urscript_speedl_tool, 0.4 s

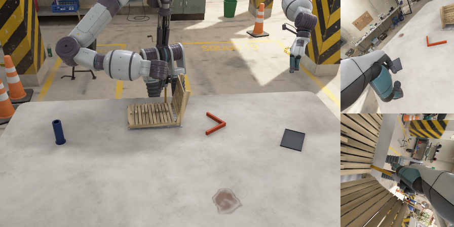R 32 816 1587, 74 48 47, -63 23 74, 0, tips 86 117 98, 31 56 100, 7 49 86. L 623 732 1536, 0 100 0, 32 0 95, 16, tips 24 -33 133, 26 -84 135, 9 -55 93. Base. Camera 966, 0 54 84, 100 0 0

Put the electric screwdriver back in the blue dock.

speedl(in_tool([0.000, 0.000, 0.000, 0.00, 0.00, 0.00]), a=5) # right
rq_move(255) # right
set_thumb([0.000, 0.000, 0.000]) # right
set_index([0.000, 0.000, 0.000]) # right
set_middle([0.000, 0.000, 0.000]) # right
speedl(in_tool([0.000, 0.000, 0.000, 0.00, 0.00, 0.00]), a=5) # left
rq_move(221) # left
set_thumb([0.000, 0.000, 0.000]) # left
set_index([0.000, 0.000, 0.000]) # left
set_middle([0.000, 0.000, 0.000]) # left
set_base([0.000, 0.000, 0.000])
